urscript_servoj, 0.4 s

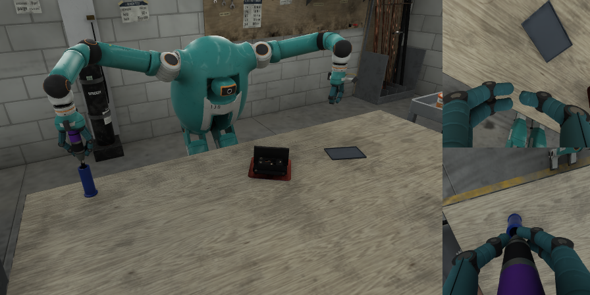R joints 73 114 -69 77 116 -83 -96, 364 -648 174, -6 5 -100, 21 98 3, 16, tips 0 -18 146, 12 9 144, -12 22 147. L joints 68 98 -39 109 -79 91 -28, 436 405 183, 0 0 -100, 49 -87 0, 7, tips 0 13 130, 12 -11 131, -12 -12 131. Torso joints 415. Base. Camera 1409 -568 664, -81 35 -47, 41 91 -3
servoj([1.2740, 1.9918, -1.2032, 1.3374, 2.0233, -1.4440, -1.6734]) # right
rq_move(222) # right
set_thumb([0.000, -0.018, 0.146]) # right
set_index([0.012, 0.009, 0.144]) # right
set_middle([-0.012, 0.022, 0.147]) # right
servoj([1.1916, 1.7187, -0.6790, 1.9073, -1.3833, 1.5969, -0.4820]) # left
rq_move(241) # left
set_thumb([0.000, 0.013, 0.130]) # left
set_index([0.012, -0.011, 0.131]) # left
set_middle([-0.012, -0.012, 0.131]) # left
set_torso([0.415])
set_base([0.000, 0.000, 0.0000])

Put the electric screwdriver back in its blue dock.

servoj([1.2413, 1.9868, -1.2356, 1.3597, 2.0354, -1.3655, -1.6747]) # right
rq_move(253) # right
set_thumb([0.000, -0.010, 0.143]) # right
set_middle([-0.012, 0.008, 0.142]) # right
servoj([1.1902, 1.7203, -0.6792, 1.9079, -1.3830, 1.5949, -0.4829]) # left
rq_move(240) # left
set_thumb([0.000, 0.012, 0.130]) # left
set_index([0.012, -0.012, 0.131]) # left
